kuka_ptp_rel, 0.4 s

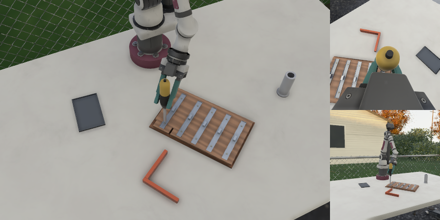R joints -4 12 137 -89 37 117, 354 -102 161, 38 -49 -78, -79 -61 0, 33. Camera 942 -367 1071, -51 23 -83, 42 91 0

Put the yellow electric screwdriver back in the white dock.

PTP_REL {A1 -5.46, A2 0.26, A3 -0.75, A4 0.56, A5 4.50, A6 0.66}
GRIP(0.0)
